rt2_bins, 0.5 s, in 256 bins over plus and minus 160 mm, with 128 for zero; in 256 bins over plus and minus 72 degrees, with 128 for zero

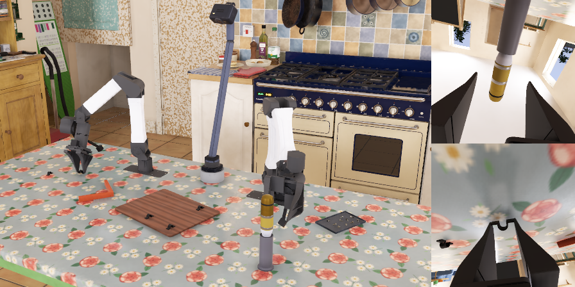R 214 -526 778, 49 11 -87, -16 99 3, 32. L 439 470 892, 100 5 -4, -5 100 -1, 75. Camera 1764 1012 1600, -83 -47 -32, -49 87 -1

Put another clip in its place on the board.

0 127 127 126 131 109 127 152 128 128 128 128 128 128 1
